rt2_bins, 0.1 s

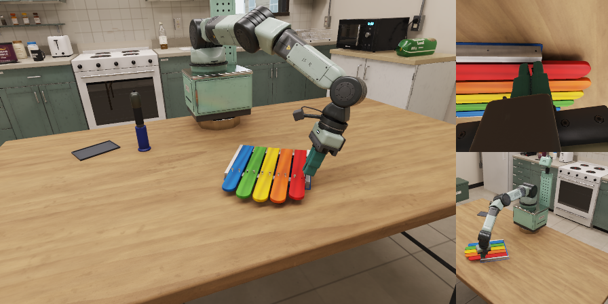R 609 74 53, -11 -31 -94, 94 -34 0, 6. Camera 1168 -337 431, -86 28 -43, 32 95 -4

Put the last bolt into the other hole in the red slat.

0 128 127 127 128 128 128 255
